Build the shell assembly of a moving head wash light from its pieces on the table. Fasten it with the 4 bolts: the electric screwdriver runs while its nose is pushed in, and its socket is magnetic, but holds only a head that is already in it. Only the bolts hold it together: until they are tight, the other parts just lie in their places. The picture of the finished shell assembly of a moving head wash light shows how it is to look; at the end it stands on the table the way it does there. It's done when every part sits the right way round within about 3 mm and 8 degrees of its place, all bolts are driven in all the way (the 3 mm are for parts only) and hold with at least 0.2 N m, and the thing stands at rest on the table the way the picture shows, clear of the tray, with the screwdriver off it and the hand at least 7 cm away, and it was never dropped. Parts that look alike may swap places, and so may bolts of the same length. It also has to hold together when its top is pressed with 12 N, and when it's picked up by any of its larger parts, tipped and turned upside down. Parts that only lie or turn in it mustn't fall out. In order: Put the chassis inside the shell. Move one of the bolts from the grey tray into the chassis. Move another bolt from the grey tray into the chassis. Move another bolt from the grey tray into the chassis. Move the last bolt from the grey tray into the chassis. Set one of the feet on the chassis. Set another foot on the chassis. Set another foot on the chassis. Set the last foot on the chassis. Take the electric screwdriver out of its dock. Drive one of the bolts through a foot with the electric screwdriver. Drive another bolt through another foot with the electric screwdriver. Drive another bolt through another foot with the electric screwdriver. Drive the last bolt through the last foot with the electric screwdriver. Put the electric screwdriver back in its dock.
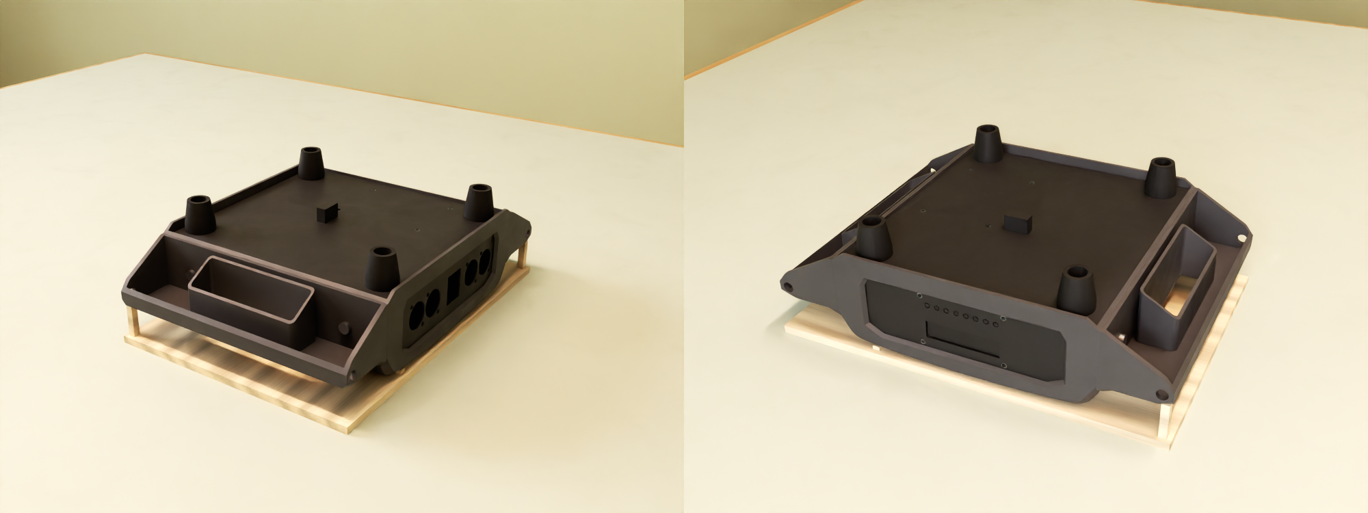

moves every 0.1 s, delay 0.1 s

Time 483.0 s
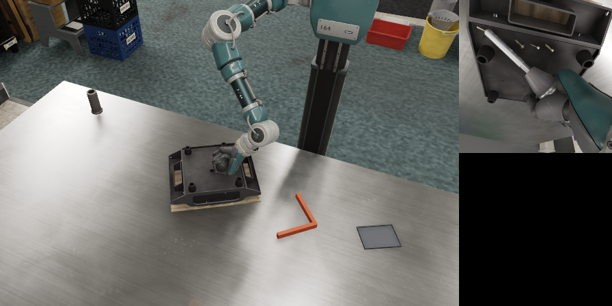C545 R482720462406522525515596475000t536564603i519534574m505534574r491530572l478529570e493636511

R503500505
R503500507
R503499507
R503499505
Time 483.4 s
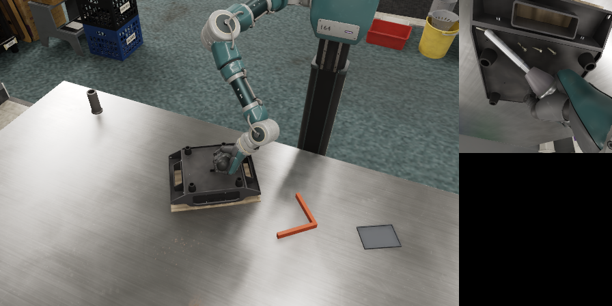C545 R483720463406522525516596475000t536564603i519534574m505534574r491530572l478529570e492636511

R503500502499499497500
R502501500498497493500
R503503498497494488500t497511492
R504504497496492485500
